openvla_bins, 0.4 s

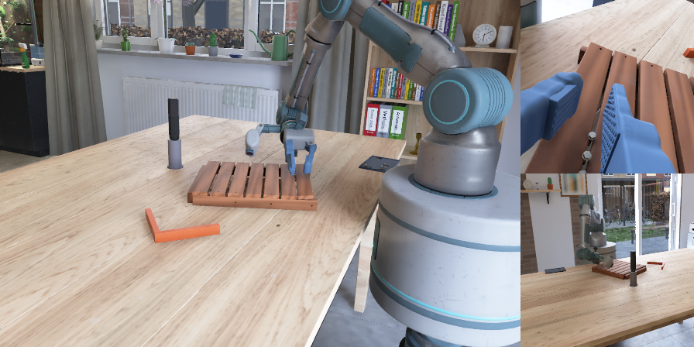R 90 -15 1133, -1 65 -76, -100 -3 -2, 23. Base. Camera 405, 3 -95 -32

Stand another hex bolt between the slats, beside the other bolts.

128 126 128 128 128 128 62 128 128 128
